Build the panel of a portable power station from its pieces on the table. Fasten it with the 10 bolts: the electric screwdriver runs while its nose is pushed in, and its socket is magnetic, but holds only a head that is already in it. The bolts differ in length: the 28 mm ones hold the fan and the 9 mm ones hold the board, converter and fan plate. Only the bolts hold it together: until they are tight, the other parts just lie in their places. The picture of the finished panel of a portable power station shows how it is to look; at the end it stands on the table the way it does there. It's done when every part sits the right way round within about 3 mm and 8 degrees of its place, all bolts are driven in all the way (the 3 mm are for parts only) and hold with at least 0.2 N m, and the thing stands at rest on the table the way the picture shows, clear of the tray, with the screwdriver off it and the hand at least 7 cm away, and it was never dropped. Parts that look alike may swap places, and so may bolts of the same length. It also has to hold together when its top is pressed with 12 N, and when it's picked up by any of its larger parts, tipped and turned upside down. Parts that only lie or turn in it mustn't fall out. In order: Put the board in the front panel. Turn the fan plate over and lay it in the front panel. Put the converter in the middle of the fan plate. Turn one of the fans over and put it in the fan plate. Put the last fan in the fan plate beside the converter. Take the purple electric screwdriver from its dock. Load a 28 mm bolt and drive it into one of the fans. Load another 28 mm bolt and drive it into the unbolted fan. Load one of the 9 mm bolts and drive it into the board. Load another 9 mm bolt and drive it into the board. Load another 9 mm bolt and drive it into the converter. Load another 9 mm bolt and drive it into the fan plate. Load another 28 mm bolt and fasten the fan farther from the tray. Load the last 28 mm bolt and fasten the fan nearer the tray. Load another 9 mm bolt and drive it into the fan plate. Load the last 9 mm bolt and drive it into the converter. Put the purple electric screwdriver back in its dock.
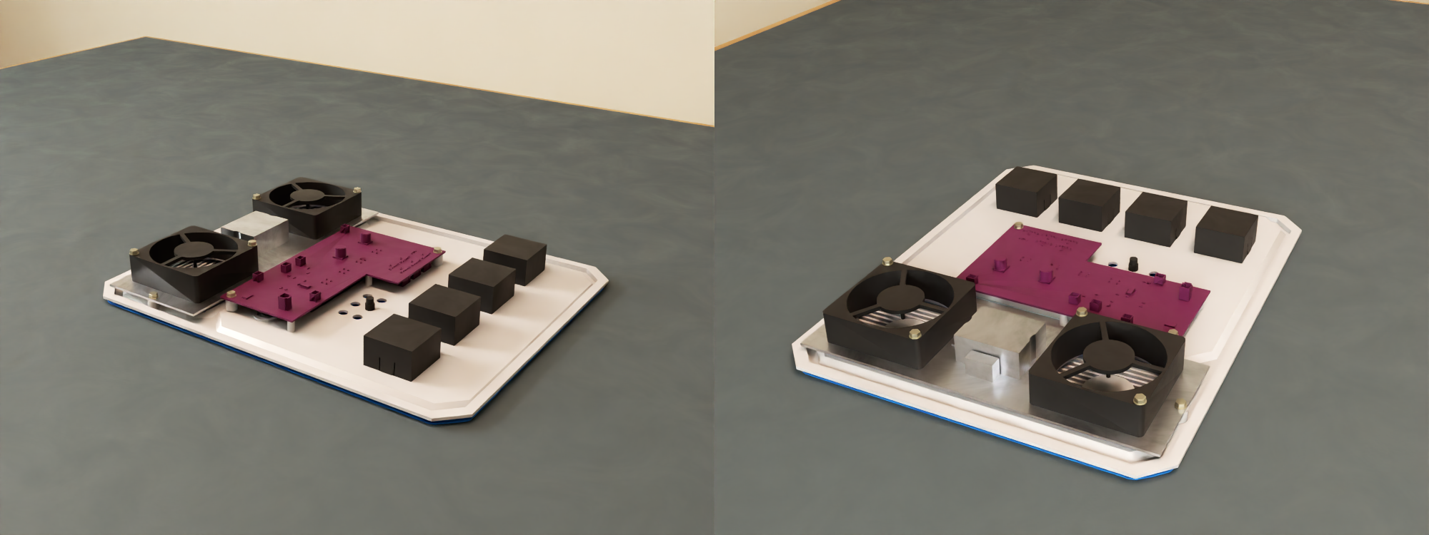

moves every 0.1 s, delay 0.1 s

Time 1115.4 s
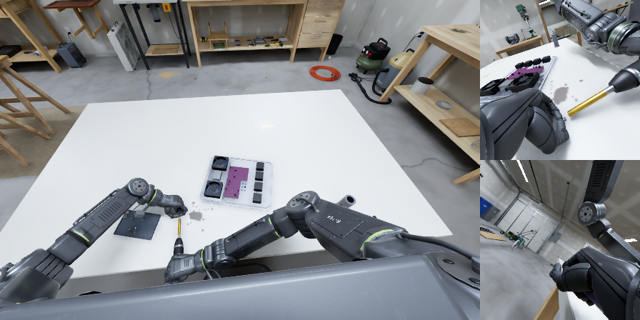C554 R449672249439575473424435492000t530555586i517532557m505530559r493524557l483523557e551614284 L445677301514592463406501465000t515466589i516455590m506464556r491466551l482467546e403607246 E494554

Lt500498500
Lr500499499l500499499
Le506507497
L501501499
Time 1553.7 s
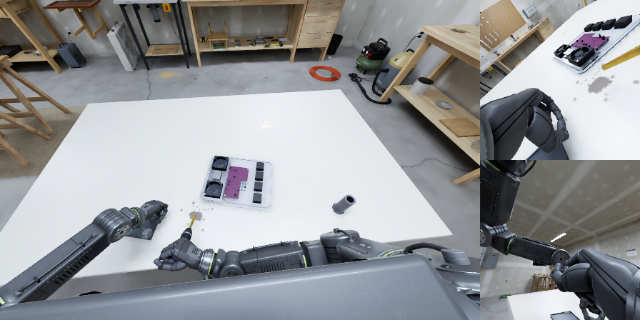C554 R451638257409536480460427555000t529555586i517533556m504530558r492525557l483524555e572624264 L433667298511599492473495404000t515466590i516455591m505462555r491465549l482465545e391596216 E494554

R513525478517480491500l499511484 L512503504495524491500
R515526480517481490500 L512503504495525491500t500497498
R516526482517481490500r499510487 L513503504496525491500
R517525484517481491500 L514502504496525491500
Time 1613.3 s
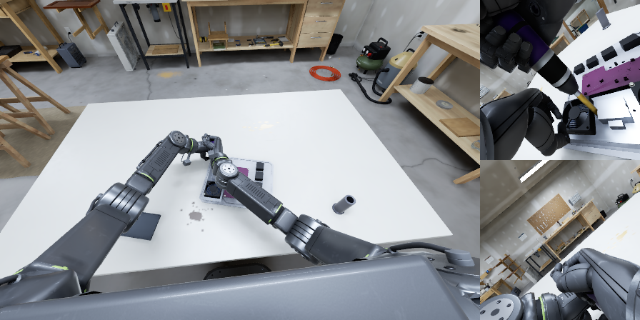C554 R468627360413512548548501587000t529555584i517533556m505530558r493525557l483524555e550622270 L473661364516598508412518456000t514469590i515452592m505464562r492467555l482467550e434602282 E494554

R499462481501501500500 L456495467498494502500t500497501
R498470461501501500500t499501500 L448499462498493502500i500504500
R497482443501502500500 L445501460498493502500t500496500
R496491433501503500500 L444503460498493502500t501498498i501503498
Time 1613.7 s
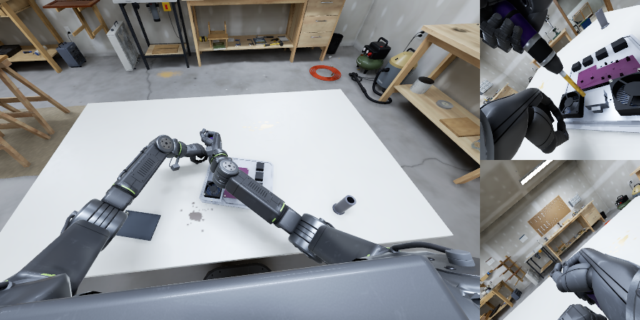C554 R468617356413511549549501587000t530555585i517533556m505530558r493525557l483524554e553623269 L462659355513599507414515451000t514467591i516456592m505464562r492467555l482467550e421606271 E494554

R495496429502504500500 L444504460498493503500t501491495i502510494m500500499r500499499l500500499
R495498430502504501500 L444504460497492503500t503485489i504516488m500500497r500500497l501500498
R496499434502504501500 L444504460497492503500t504480486i505519484
R496498440501503501500 L444503461497492503500t504480485m500500497r500500498l501500498
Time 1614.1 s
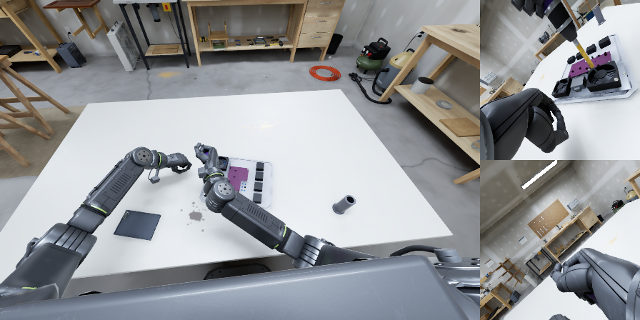C554 R467615336415511552552499585000t529555585i517533556m505530558r493525557l483524554e554627256 L444660343510599507418512444000t514466590i516457592m505464561r492466554l482467549e408606257 E494554

R497498451501503501500 L445504461497493503500m500500497r500500498l500500498
R497498461 L444503461498493503500r500500498l500500498e470482463
R498499473 L445504461498493503500m500500497r500500498l500500498
L445503461498493503500r500500498l500500498
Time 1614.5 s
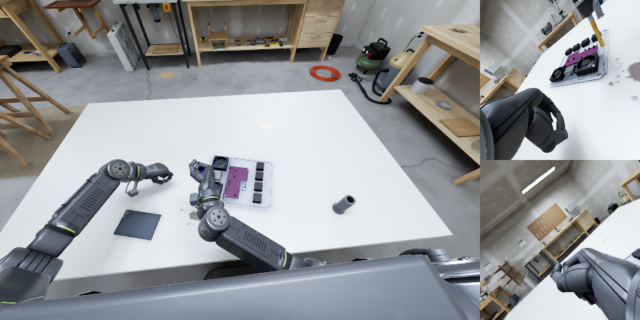C554 R466615320417510555555499583000t529555585i517533556m505530558r493525557l483524554e554629244 L427661332507600505423508437000t514465590i516458591m506464557r492467551l482467547e398603245 E494554

Rl499511485 L445504461497492503500m500500497r500500498
R501499497 L444503461497492503500r500499498l500499498
L444503461497492503500m500499498
L445504462498493503500r500499499
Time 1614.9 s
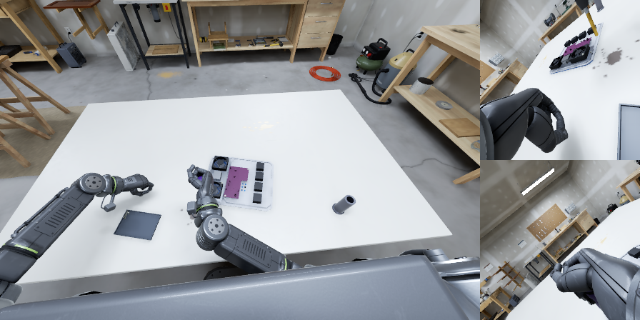C554 R465615316417509555555499583000t529555585i517533556m505530558r493525557l483524554e554630242 L410663320504600503428505431000t514465590i516458591m506464554r492467549l482467545e391597234 E494554

L451508466498494503500r500499499l500499499
Rt500502499 L461515472498495502500
Rl498511485 L473519480
L485521488r499499499
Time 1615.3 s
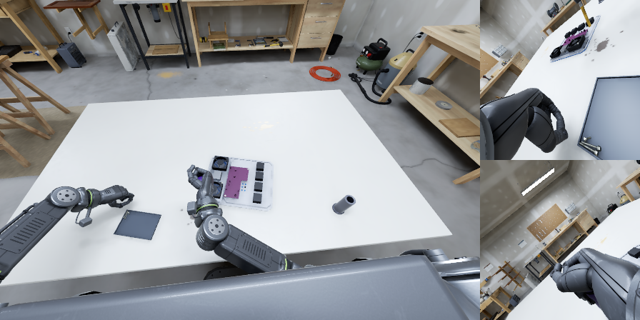C554 R461610319418509556556499583000t529555585i517533556m505530558r493525557l483524554e549624244 L390660313501600501432501426000t514465590i516458591m506463553r492465548l482466543e382586230 E494554

L494517493500499501500l500499500
hold
hold
Rr498510487 L501501499r500499500
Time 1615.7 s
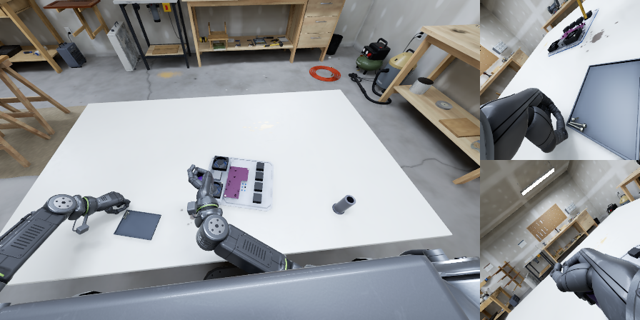C554 R461610319418509556556499583000t530555585i517533556m505530558r493525557l482524554e549624244 L386666310501600500434501425000t514465590i516458591m506463553r491464547l482465543e384589230 E494554

hold
Rt499501500
hold
hold
hold
Rt499502499l499511485
Rr499510487
hold
Rt499502498i500505492
hold
hold
Rt499501499
hold
hold
hold
hold
hold
hold
hold
hold
hold
Rt499501500
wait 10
Rr499510487
Rt499502499
hold
L502501499
L503504498
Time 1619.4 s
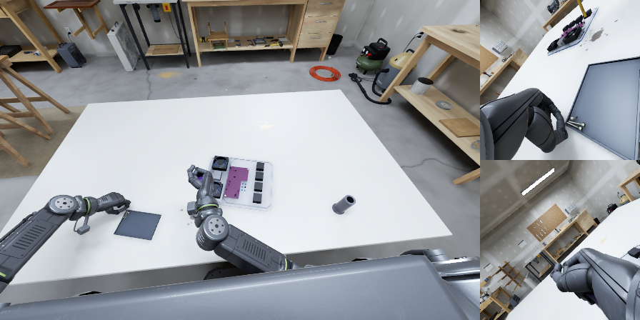C554 R461610319418509556556499583000t529555586i517533556m505530558r493525557l483524554e549624244 L386666310500600500434500425000t514465590i516458591m506463553r491464547l482464543e384589230 E494554

L503506498
Rm499508486 L503506498
L502506499
L502505499
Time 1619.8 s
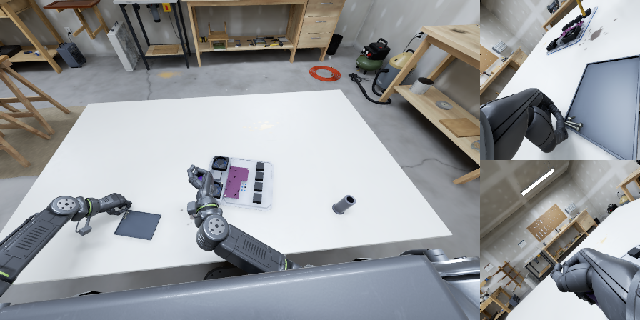C554 R461610319418509556556499583000t529555586i517533556m505530558r493525557l483524554e549624244 L386668310500600500434500425000t514465590i516458591m506463553r491464547l482464543e384590230 E494554

L501504500
L501503499
hold
L502501498
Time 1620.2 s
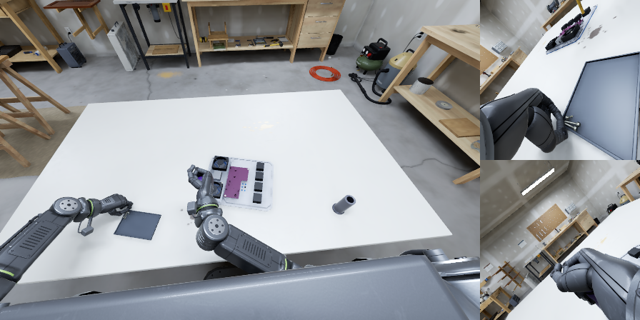C554 R461610319418509556556499583000t529555586i517533556m504530558r493525557l483524554e549624244 L386670310500600500434500425000t514465590i516458591m506463553r491464547l482464543e385591231 E494554

L503500497
Rt500501498
L503499497
Rl498511486 L503499497
